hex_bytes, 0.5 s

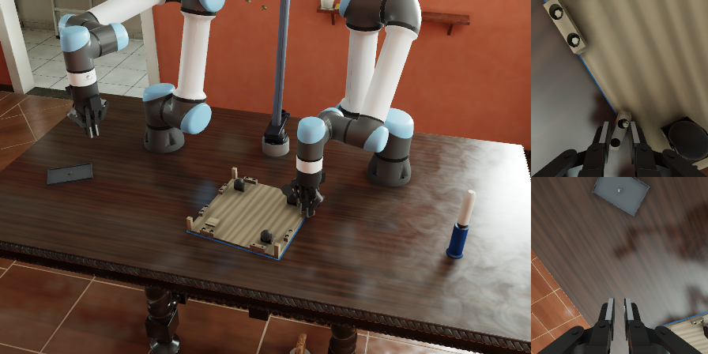R -508 799 1431, 0 100 0, 70 0 71, 11. L 133 1034 1361, 0 100 0, -59 0 81, 22. Camera 1075, 0 56 83, 100 -1 0

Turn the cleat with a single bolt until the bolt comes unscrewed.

800800800800800800DE57F680C7F87FF7FE689C6C
